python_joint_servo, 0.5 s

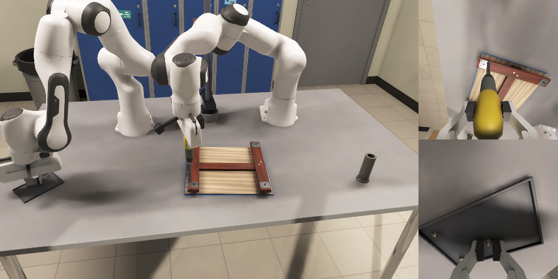R joints -26 30 -15 134 24 18 102, 420 -708 780, 1 0 -100, 27 -96 1, 11. L joints 99 63 -76 87 61 79 -61, 517 -154 977, 0 3 -100, -98 -17 0, 34. Camera 1417 -241 1576, -82 14 -55, 16 99 2
right.servo_j([-0.449, 0.525, -0.254, 2.338, 0.412, 0.317, 1.788])
right.gripper.move(0.011)
left.servo_j([1.736, 1.102, -1.329, 1.521, 1.060, 1.385, -1.072])
left.gripper.move(0.034)

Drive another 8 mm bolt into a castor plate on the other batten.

right.servo_j([-0.433, 0.459, -0.296, 2.376, 0.384, 0.347, 1.788])
left.servo_j([1.735, 1.106, -1.324, 1.526, 1.064, 1.379, -1.075])
left.gripper.move(0.000)
